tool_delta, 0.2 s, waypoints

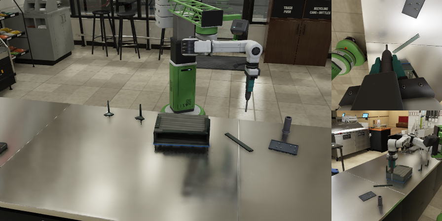R 469 684 1625, 0 100 0, 4 0 -100, 32. Base. Camera 965, 0 45 89, 100 1 0

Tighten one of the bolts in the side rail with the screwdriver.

R450498500500500512468 B501500499
